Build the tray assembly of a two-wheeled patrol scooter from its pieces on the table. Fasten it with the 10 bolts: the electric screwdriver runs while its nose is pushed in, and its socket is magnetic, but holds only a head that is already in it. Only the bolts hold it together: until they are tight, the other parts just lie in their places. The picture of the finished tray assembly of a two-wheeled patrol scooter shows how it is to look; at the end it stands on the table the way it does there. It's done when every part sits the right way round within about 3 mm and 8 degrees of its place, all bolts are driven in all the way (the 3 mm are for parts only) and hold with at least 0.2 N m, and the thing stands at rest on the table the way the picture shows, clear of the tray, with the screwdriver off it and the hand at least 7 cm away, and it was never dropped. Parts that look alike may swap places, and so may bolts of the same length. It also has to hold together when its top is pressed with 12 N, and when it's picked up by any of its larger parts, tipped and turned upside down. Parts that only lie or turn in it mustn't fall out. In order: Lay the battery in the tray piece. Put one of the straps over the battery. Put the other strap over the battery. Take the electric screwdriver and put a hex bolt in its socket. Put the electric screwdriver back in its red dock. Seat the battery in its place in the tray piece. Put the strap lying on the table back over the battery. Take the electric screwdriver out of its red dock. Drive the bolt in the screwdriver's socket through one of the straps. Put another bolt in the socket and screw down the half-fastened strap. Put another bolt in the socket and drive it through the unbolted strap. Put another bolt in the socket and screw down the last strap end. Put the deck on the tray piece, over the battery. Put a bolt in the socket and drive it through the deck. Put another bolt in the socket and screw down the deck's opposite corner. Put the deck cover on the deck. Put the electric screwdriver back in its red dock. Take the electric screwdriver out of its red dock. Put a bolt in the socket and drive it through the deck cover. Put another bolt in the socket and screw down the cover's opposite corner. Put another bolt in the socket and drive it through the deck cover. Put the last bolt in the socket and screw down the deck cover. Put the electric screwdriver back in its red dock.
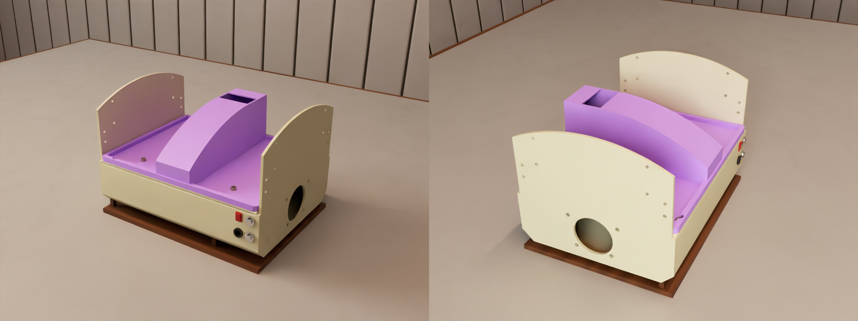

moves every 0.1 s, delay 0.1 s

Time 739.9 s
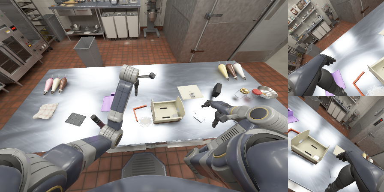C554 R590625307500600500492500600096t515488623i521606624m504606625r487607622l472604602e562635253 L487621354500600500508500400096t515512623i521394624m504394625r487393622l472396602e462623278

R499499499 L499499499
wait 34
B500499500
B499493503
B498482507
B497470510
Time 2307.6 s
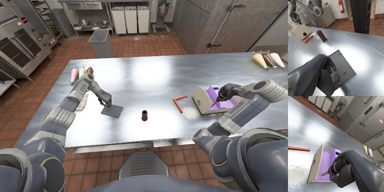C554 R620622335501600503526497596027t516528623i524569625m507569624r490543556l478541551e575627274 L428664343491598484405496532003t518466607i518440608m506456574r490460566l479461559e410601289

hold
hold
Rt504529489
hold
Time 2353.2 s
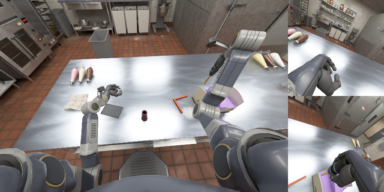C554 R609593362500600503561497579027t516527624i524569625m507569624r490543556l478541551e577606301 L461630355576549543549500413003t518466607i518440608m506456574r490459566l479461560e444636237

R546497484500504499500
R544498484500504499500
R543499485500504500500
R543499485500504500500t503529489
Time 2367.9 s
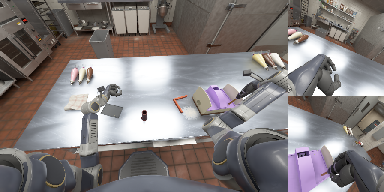C554 R653620340501600502571498570027t516528624i523570625m506569624r490543556l478541551e586617284 L461630355576549543549500413003t518466607i518440608m506456574r490459566l479461560e444636238

R500497499
R500497498
R500498498
R499500498
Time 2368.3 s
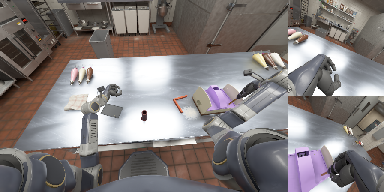C554 R653620339501600502571498570027t516528624i523570625m506569624r490543556l478541551e586616284 L461630355576549543549500413003t518466607i518440608m506456574r490459566l479461560e444636238

R499501498
hold
R499498499
R499498499
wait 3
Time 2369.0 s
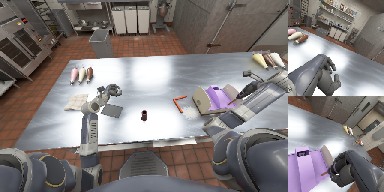C554 R653621339501600502571498570027t516528624i523570625m506569624r490543556l478541551e585617284 L461630355576549543549500413003t518466607i518440608m506456574r490459566l479461560e444636238

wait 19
R499502499
R499506499
R498507499
R499509499
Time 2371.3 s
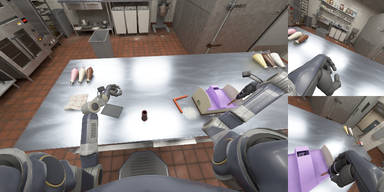C554 R653622340501600503571497570027t516528624i523570625m506569624r490543556l478541551e585618284 L461630355576549543549500413003t518466607i518440608m506456574r490459566l479461560e444636238

hold
Rt503528489
hold
R499507498
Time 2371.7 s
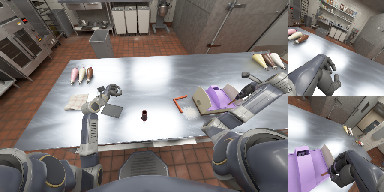C554 R653622340502600503571497570027t516528623i523570625m506569624r490543556l478541551e585618283 L461630355576549543549500413003t518466607i518440608m506456574r490459566l479461560e444636238

hold
hold
R499507499
hold
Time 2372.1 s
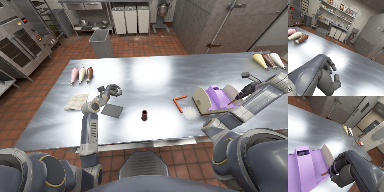C554 R653622340502600503571496570027t516528623i523570625m506569624r490543556l478541551e585618283 L461630355576549543549500413003t518466607i518440608m506456574r490459566l479461560e444636238

hold
R499507499
hold
R499508498
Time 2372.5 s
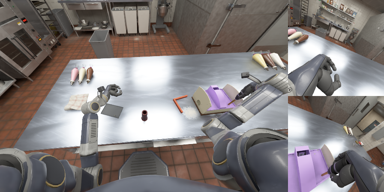C554 R653623340502600503571496570027t516528623i523570625m506569624r490543556l478541551e585618283 L461630355576549543549500413003t518466607i518440608m506456574r490459566l479461560e444636238

hold
hold
hold
hold
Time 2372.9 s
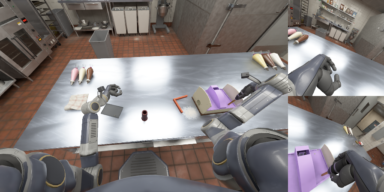C554 R653623340502600503571496570027t516528623i523570625m506569624r490543556l478541551e585618283 L461630355576549543549500413003t518466607i518440608m506456574r490459566l479461560e444636238

R499508499
hold
hold
R499508498
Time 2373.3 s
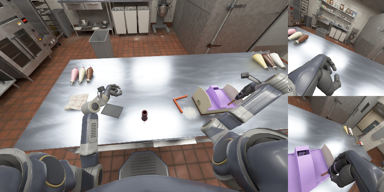C554 R653623340502600503571496570027t516528623i523570625m506569624r490543556l478541551e585618283 L461630355576549543549500413003t518466607i518440608m506456574r490459566l479461560e444636238

hold
R499508499
R499508499
hold
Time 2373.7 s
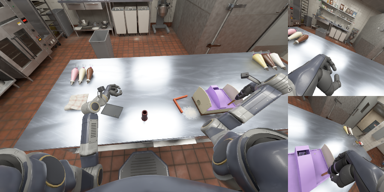C554 R653623340502600503571496570027t516528623i523570625m506569624r490543556l478541551e585618283 L461630355576549543549500413003t518466607i518440608m506456574r490459566l479461560e444636238

hold
R499509498
hold
Rt512528490i497487497
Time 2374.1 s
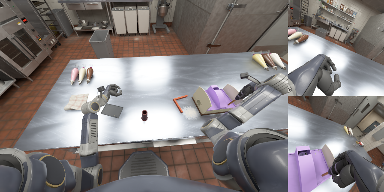C554 R653623340502600504570496571026t508528623i524568625m507571624r490543556l478541551e585619283 L461630355576549543549500413003t518466607i518440608m506456574r490459566l479461560e444636238

R501508497t513528490
R500509498
Rt505529489i498486496
Rt502529489
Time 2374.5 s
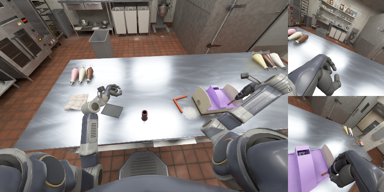C554 R653623340502600504571496570027t518527623i523569625m506568624r490543556l478541551e585619283 L461630355576549543549500413003t518466607i518440608m506456574r490459566l479461560e444636238

hold
hold
hold
hold
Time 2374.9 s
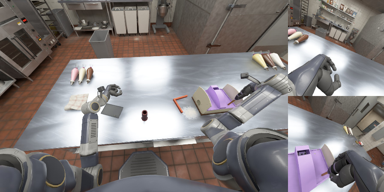C554 R653623340502600503571496570027t518527623i523569625m506568624r490543556l478541551e585619283 L461630355576549543549500413003t518466607i518440608m506456574r490459566l479461560e444636238

Rt501529489
hold
Rm500487495e493502503
hold
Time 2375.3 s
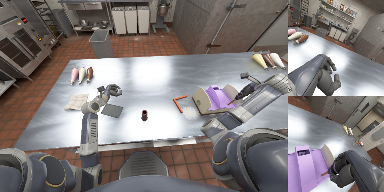C554 R653623340502600504571496570027t518527623i523569625m506568624r490543556l478541551e584618284 L461630355576549543549500413003t518466607i518440608m506456574r490459566l479461560e444636238

Rt501529489
hold
hold
hold
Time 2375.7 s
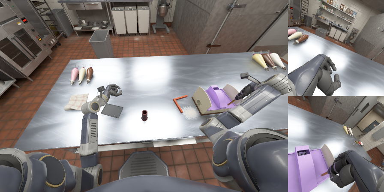C554 R653623340502600503571496570027t517527623i523569625m507568624r490543556l478541551e584618284 L461630355576549543549500413003t518466607i518440608m506456574r490459566l479461560e444636238

hold
Rt501529489
hold
hold
hold
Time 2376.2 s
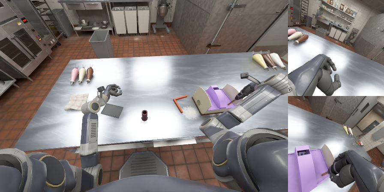C554 R653623340502600503571496570027t517527623i523569625m507568624r490543556l478541551e584618284 L461630355576549543549500413003t518466607i518440608m506456574r490459566l479461560e444636238

hold
Rt501529489
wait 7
Rt501529489
hold
hold
hold
hold
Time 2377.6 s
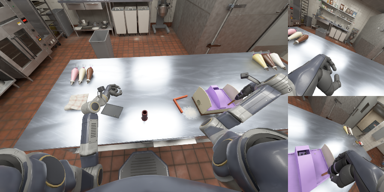C554 R653623340502600504571496570027t516527623i523569625m507569624r490543556l478541551e584618284 L461630355576549543549500413003t518466607i518440608m506456574r490459566l479461560e444636238

hold
hold
hold
Rt501529489
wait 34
Ri499486496
hold
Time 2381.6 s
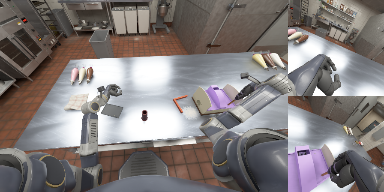C554 R653623340502600504571496570027t516527623i523569625m507569624r490543556l478541551e584618284 L461630355576549543549500413003t518466607i518440608m506456574r490459566l479461560e444636238

hold
hold
hold
hold
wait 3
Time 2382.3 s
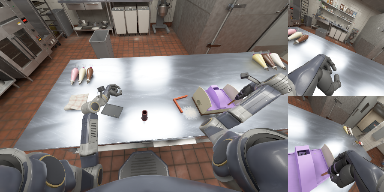C554 R653623340502600503571496570027t516527623i524569625m507569624r490543556l478541551e584618284 L461630355576549543549500413003t518466607i518440608m506456574r490459566l479461560e444636238

hold
hold
Rt502529489
hold
hold
hold
hold
Rt503529489
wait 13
Rt504529489
hold
hold
Rt503529489
hold
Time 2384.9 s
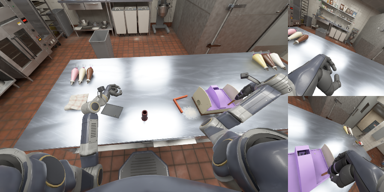C554 R653623340502600503571496570027t517527623i524569625m507569624r490543556l478541551e584618284 L461630355576549543549500413003t518466607i518440608m506456574r490459566l479461560e444636238

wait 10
R500508499m499487495 L500501499499503502500
R500506498 L497505496497510505500e486499510
R500502498 L494510494496518510500
R499495499i497485496 L491515492496526515500
